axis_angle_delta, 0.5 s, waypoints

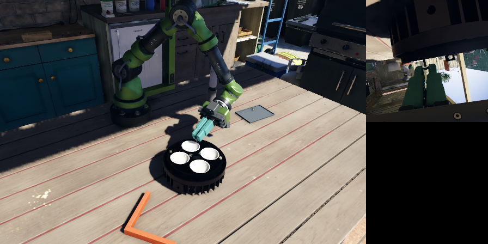R 363 59 101, 23 -89 -38, 97 25 1, 8. Camera 861 -393 590, -66 51 -55, 59 80 4

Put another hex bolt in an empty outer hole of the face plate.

position: 0.2 -0.4 0.9; rotation: 0.96 0.27 0.00 8.8; gripper: 0.0
